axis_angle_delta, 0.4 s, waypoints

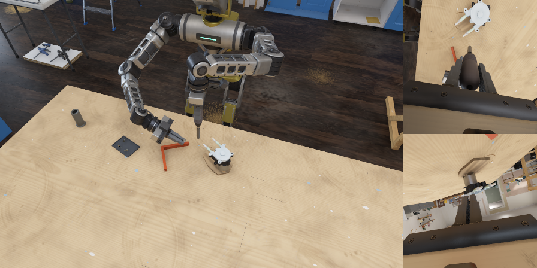R 524 17 112, 0 90 -44, -100 4 8, 4. L 523 95 306, 1 -1 -100, 99 17 1, 32. Base. Camera 1172 332 1002, -61 -21 -76, -32 95 -1

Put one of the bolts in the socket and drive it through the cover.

right position: -0.7 6.4 1.2; rotation: 0.92 -0.36 0.14 12.9; gripper: 0.0
left position: 0.0 0.0 0.1; gripper: 2.2
base: 0.0 0.0 0.0
